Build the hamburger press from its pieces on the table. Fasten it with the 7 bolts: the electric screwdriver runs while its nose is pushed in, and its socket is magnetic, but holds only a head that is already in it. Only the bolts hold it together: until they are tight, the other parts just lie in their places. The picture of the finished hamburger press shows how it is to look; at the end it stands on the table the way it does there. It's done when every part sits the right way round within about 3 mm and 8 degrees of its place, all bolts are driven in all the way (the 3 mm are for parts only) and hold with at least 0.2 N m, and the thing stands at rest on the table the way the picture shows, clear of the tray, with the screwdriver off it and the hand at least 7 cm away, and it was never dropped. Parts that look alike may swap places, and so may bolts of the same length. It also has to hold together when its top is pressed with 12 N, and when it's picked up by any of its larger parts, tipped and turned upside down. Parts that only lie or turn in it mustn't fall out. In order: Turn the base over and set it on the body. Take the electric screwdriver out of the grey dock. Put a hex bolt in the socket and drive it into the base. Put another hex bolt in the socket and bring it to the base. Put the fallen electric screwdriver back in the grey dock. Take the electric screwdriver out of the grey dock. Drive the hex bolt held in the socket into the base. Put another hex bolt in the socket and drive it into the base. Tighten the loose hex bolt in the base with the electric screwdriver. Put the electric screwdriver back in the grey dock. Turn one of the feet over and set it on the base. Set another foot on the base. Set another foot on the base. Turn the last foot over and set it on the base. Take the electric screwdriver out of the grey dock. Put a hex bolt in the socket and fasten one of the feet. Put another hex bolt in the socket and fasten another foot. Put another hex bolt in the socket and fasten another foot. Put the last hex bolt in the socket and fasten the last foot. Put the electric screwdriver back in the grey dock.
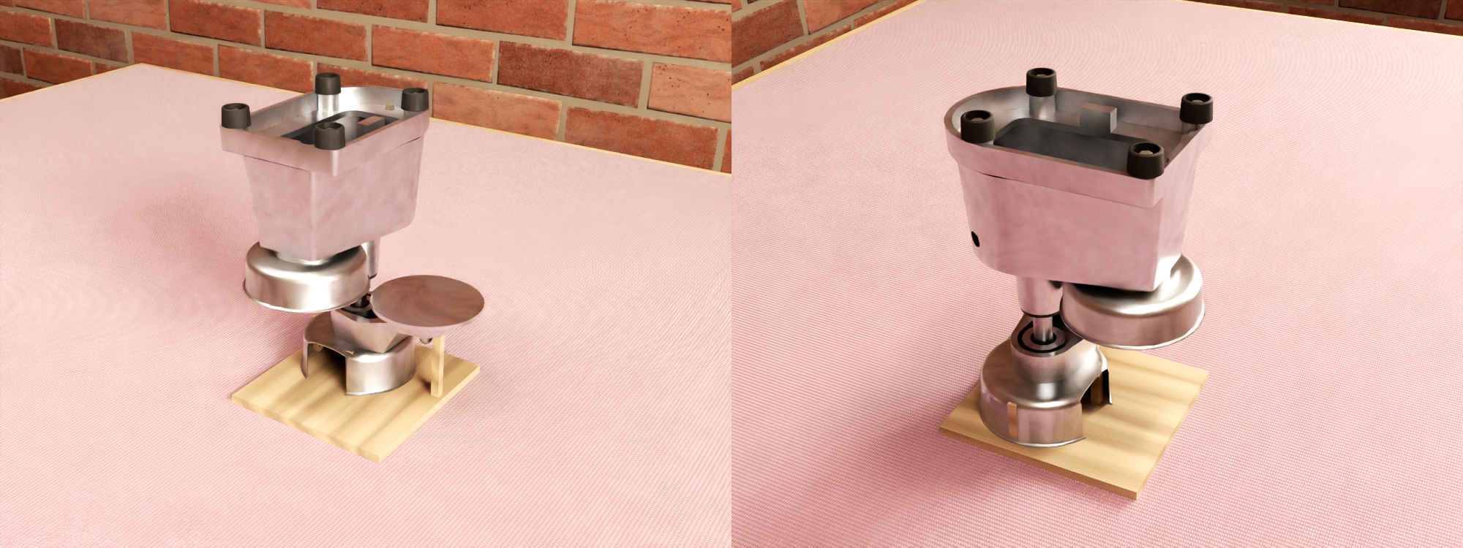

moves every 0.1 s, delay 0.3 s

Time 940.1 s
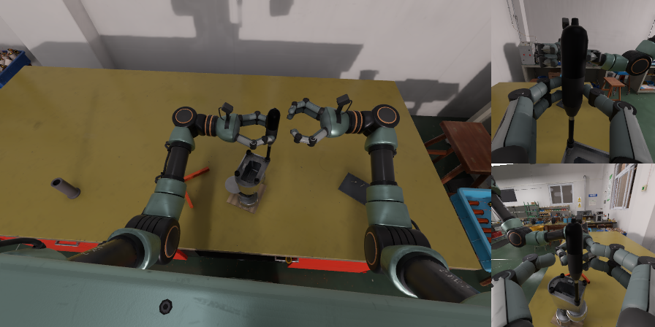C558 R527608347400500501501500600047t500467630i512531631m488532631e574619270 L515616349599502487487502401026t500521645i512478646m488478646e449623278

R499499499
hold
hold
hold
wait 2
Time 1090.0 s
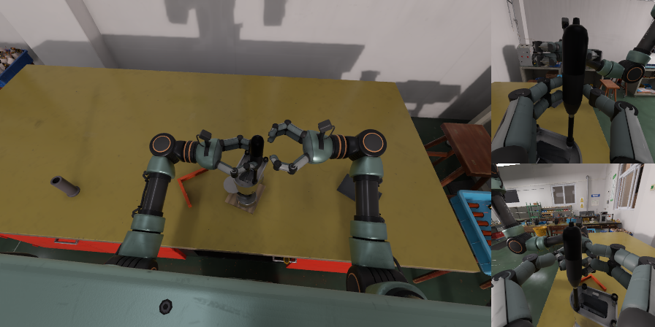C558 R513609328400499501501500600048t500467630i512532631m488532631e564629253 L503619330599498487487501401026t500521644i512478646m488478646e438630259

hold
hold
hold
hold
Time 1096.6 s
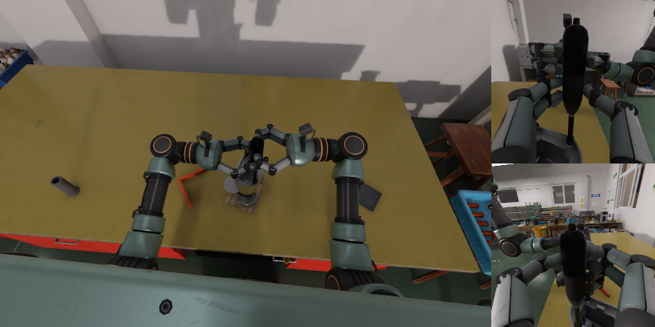C558 R503611328400499501501500600026t500479628i512522630m488522630e553629252 L503620330599499487487501401026t500521644i512478646m488478646e438630259

R501501499 L500501498
hold
R500501499
hold
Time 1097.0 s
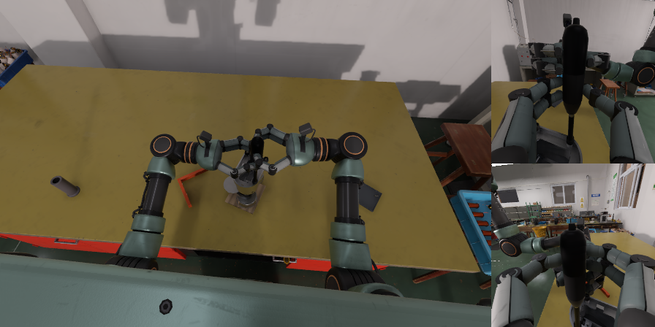C558 R503611328400499501501500600026t500479628i512522630m488522630e554629252 L503620330599499487487501401026t500521644i512478646m488478646e438631259

hold
hold
hold
hold
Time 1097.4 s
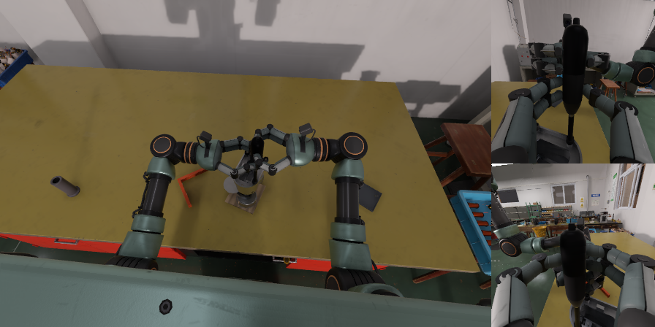C558 R503611328400499501501500600026t500479628i512522630m488522630e554629252 L503620330599499487487501401026t500521644i512478646m488478646e438631259

L500501499
hold
hold
hold
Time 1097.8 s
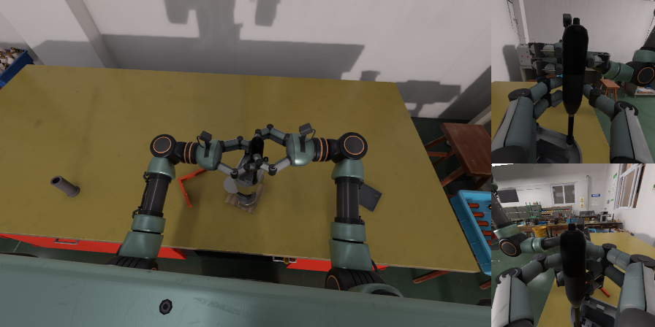C558 R503611328400499501501500600026t500479628i512522630m488522630e554629252 L503620330599499487487501401026t500521644i512478646m488478646e438631259

hold
hold
Rt500512495
hold
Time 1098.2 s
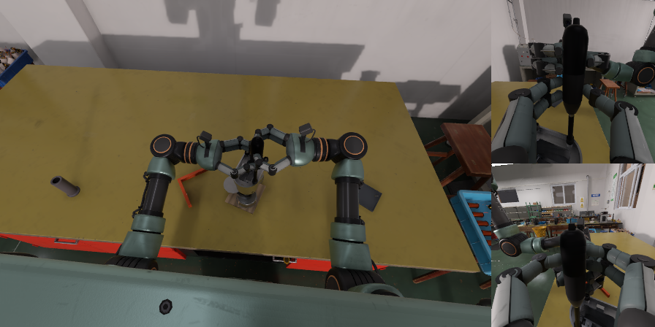C558 R503611328400499501501500600026t500479628i512522630m488522630e553629252 L503620330599499487487501401026t500521644i512478646m488478646e438631259

hold
hold
hold
hold
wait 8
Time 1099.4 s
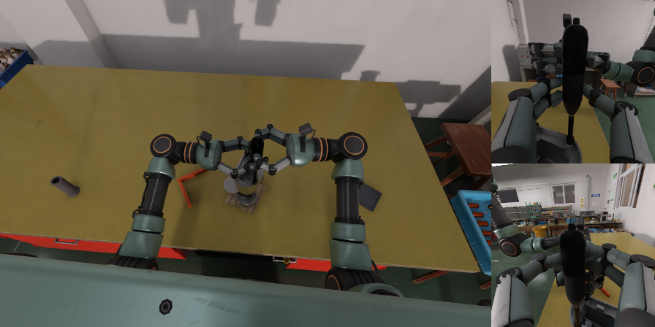C558 R503611328400499501501500600026t500479628i512522630m488522630e554629252 L503620330599499487487501401026t500521644i512478646m488478646e438631259

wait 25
Lt500480492i500516495m500517494
Lt500490497i500508498m500508498
Lt500501500i500499500m500500501
Lt500502500i500499500m500498500
Li500499500
R500502499 L501501499
hold
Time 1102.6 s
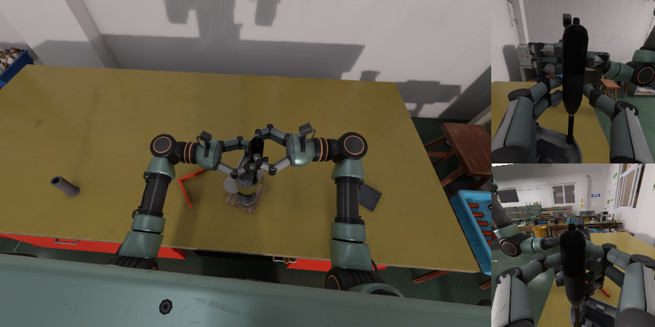C558 R503611328400499501501500600026t500479628i512522630m488522630e554629252 L503620330599499487487501401030t500523645i512476647m488477647e438631259

Lt500506500i500494500m500494500
Lt500508500i500493499m500493500
Lt500508501i500494500m500495501
Ri500488494 L500499499t500503501i500498500m500498500
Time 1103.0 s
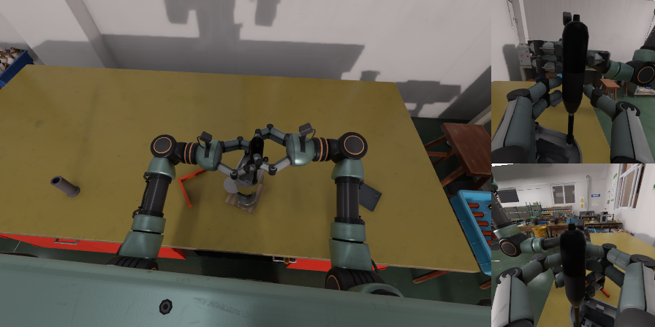C558 R503611328400499501501500600027t500479628i512522630m488522630e554629252 L503621330599499487487501401033t500525645i512475647m488475646e438631259

hold
L501498499500500501500
hold
L502497499
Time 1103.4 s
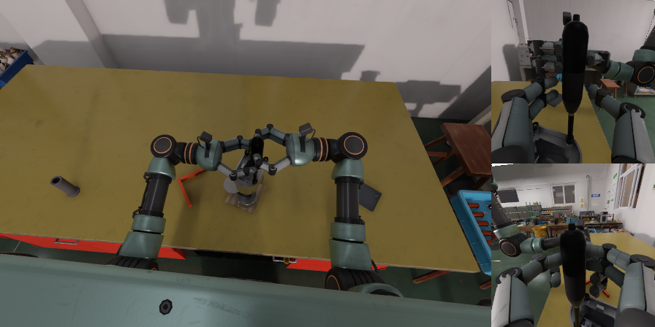C558 R503611328400499501501500600026t500479628i512522630m488522630e553629252 L503621330599499487487501401045t500531646i512470646m488470646e438631259

Lt500499500
L501498499t500495500i500505500m500504500
hold
Lm500505500
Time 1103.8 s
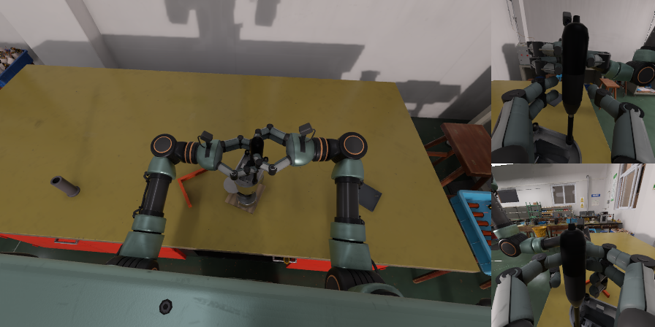C558 R503611328400499501501500600026t500479628i512522630m488522630e553629252 L504620330599500487487501401044t500531646i512470646m488470646e439631259

Lt500497499m500502500
Lt500493498i500505499m500504499
Lt500499500i500501500m500500501
Lt500493500i500508500m500508500
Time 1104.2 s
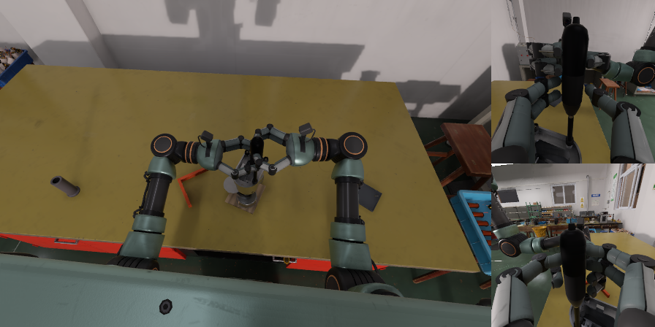C558 R503611328400499501501500600026t500479628i512522630m488522630e553629252 L504620330599500487487501401035t500526645i512475646m488474646e439631259

Lt500497500i500503500m500502500
Lt500488496i500510497m500509497
Lt500479491i500516494m500515494
Lt500477490i500518493m500517494
Lt500476490i500519493m500518494
Lt500477490m500518494
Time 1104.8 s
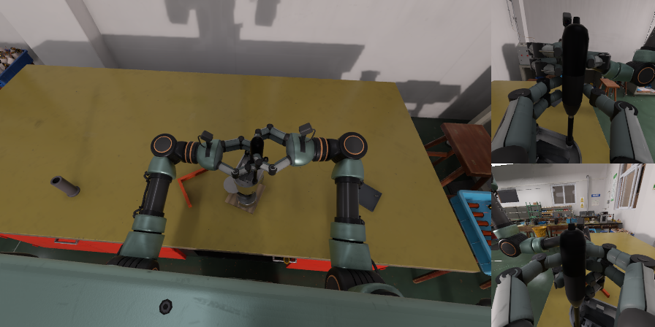C558 R503611328400499501501500600026t500479628i512522630m488522630e553629252 L504620330599500487487501401028t500522645i512477647m488477646e439631259

Ri500489495
hold
R501502499
hold
hold
hold
hold
hold
hold
Li500519493
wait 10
Lt500479491i500518494m500516495
Lt500490497i500508498m500507498
Lt500501500i500499500m500499500
Lt500502500i500498500m500498500
Lt500502500i500498500m500498500
hold
Lt500501500i500499500m500499500
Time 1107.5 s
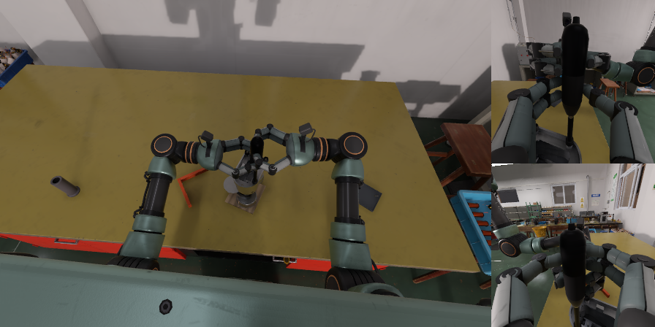C558 R503611328400499501501500600027t500479629i512522630m488522630e554629252 L504620330599500487487501401031t500523645i512475647m488475646e439631259

Lt500506500i500495500m500495500
Lt500506500i500496500m500496500
hold
Lt500503500
Li500499500m500499500
L499500500t500499500i500502500m500501500
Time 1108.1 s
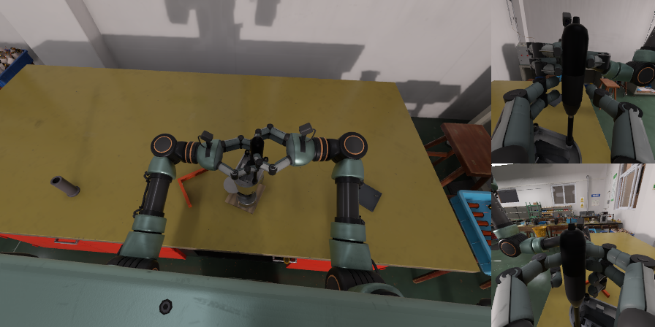C558 R503611328400499501501500600027t500479629i512522630m488522630e554629252 L504620330599500487487501401042t500530645i512471647m488471646e439631259

L499500500500500501500t500498500m500502500
Lt500491498i500508498m500507498
Lt500484496i500513497m500513497
Lt500483495i500514497m500514497
Lt500504502i500497501m500498502
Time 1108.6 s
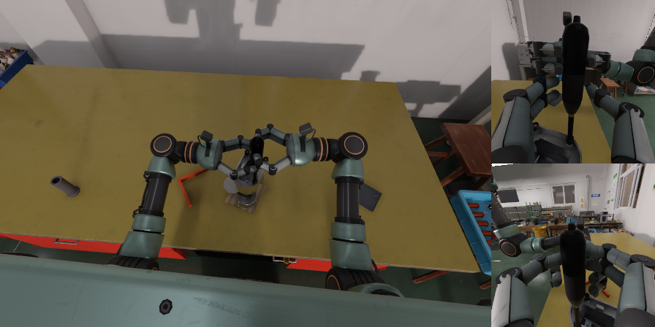C558 R503611328400499501501500600027t500479629i512522630m488522630e554629252 L504620330599500487487501401038t500528645i512473646m488473646e439630259

Lt500504502i500498501
Lt500493499i500506499m500505499
Lt500482494i500515496m500514496
Lt500476490i500519494m500519494
Lm500517494
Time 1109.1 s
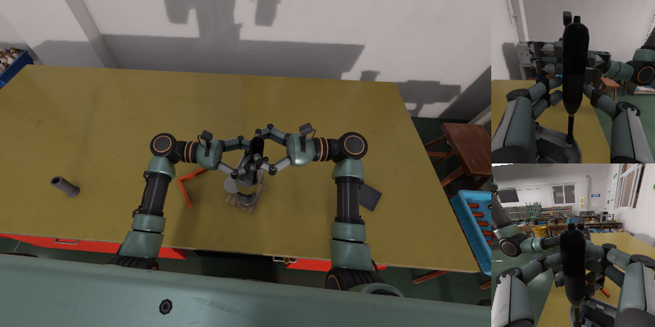C558 R503611328400499501501500600027t500479629i512522630m488522630e554629252 L504620330599501487487501401033t500525645i512476646m488475647e438630259

Lt500477491i500519494m500518494
hold
hold
hold
hold
Li500519493
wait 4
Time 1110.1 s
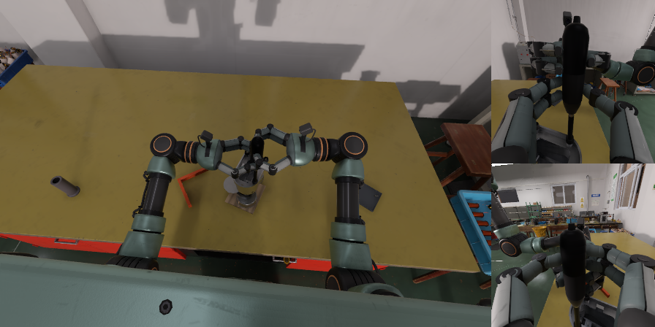C558 R503611328400499501501500600027t500479629i512522630m488522630e554629252 L504620330599500487487501401027t500522645i512478646m488478646e438630259

hold
hold
hold
hold
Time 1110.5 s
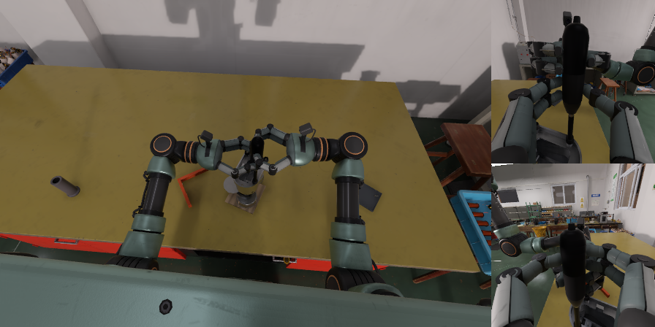C558 R503611328400499501501500600027t500479629i512522630m488522630e554629252 L504620330599500487487501401027t500522645i512478646m488478646e438630259

hold
hold
hold
hold
